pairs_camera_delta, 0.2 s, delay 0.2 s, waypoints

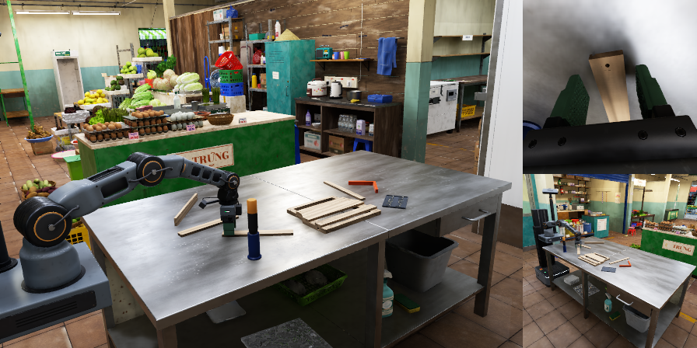R -118 205 1561, 4 96 27, 2 -27 96, 56. Base. Camera 1415, -4 -96 -28

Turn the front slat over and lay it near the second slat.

position x=-77 y=-26 z=-1 rotation rx=-0.6 ry=-16.0 rz=-4.7 | base forward=+0 left=+0 turn_left=+0.0
